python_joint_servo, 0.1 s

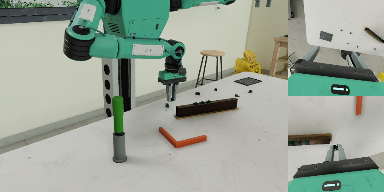R joints 66 41 -90 115 67 -84 -90, 470 -144 94, -1 0 -100, -24 -97 0, 15. L joints 101 74 -74 101 98 -115 29, 499 489 460, 0 0 -100, 0 -100 0, 110. Torso joints 681. Base. Camera 1162 -896 500, -70 61 -36, 65 76 0
right.servo_j([1.151, 0.713, -1.569, 2.010, 1.170, -1.458, -1.578])
right.gripper.move(0.015)
left.servo_j([1.757, 1.297, -1.289, 1.756, 1.716, -2.012, 0.499])
left.gripper.move(0.110)
torso.move(0.681)
base.move(0.000, 0.000, 0.000)

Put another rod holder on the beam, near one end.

right.servo_j([1.134, 0.614, -1.559, 1.914, 1.150, -1.459, -1.481])
right.gripper.move(0.000)
left.servo_j([1.757, 1.298, -1.289, 1.757, 1.717, -2.012, 0.500])
base.move(0.000, 0.000, 0.001)
